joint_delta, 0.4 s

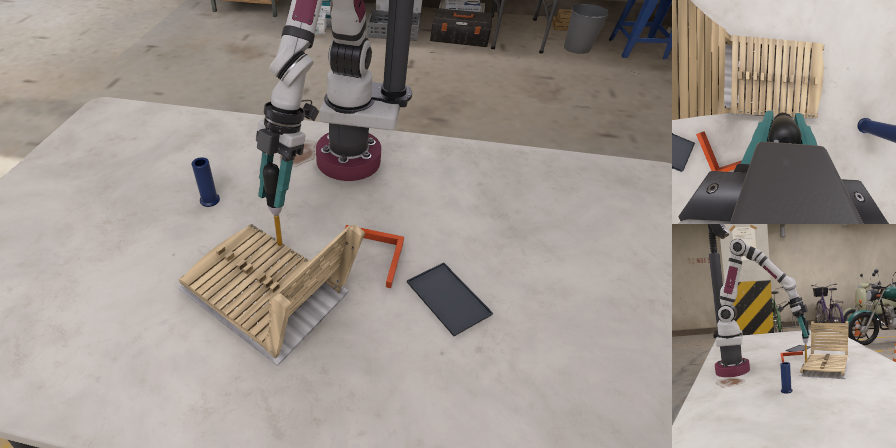R joints 8 9 125 -22 34 22, 365 -76 177, 27 -15 -95, -46 -89 1, 31. Camera 993 191 765, -69 -16 -70, -22 98 -1

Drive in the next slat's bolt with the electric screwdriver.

R527563390540611380469
